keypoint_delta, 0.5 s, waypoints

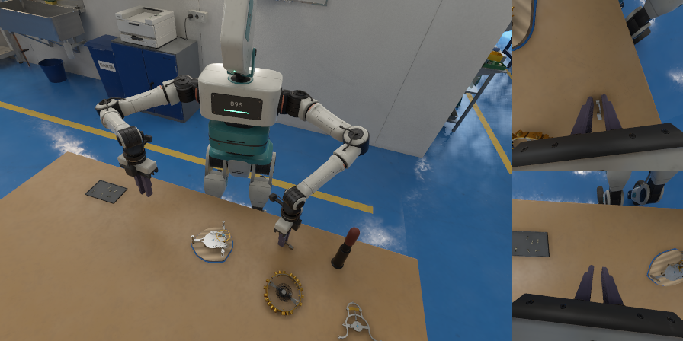R -365 801 704, 0 100 0, 91 0 -40, 19. L 178 939 600, 0 100 0, 57 0 82, 21. Base. Camera 954, 5 68 73, 100 -7 0

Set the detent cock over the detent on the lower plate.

L500502500496500494504500506 B500500500
